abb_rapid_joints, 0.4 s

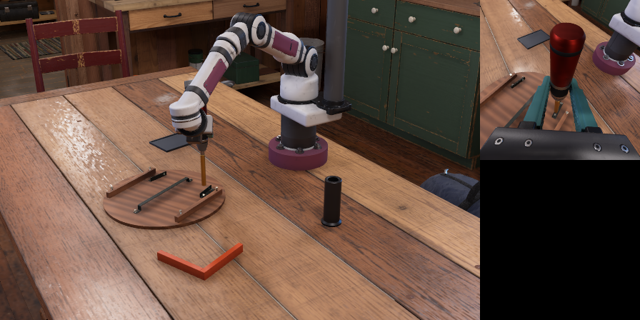R joints -28 57 65 -82 144 -81, 342 74 937, -49 -70 -53, -82 57 0, 30. Camera 964 1347 1509, -45 -79 -41, -86 50 -2
MoveAbsJ [-28.0,56.8,65.3,-81.8,144.1,-81.4], vmax, fine, tool0;
g_MoveTo 30.4;

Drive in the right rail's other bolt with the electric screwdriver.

MoveAbsJ [-29.2,57.7,65.6,-80.3,140.7,-79.5], vmax, fine, tool0;
g_MoveTo 0.0;
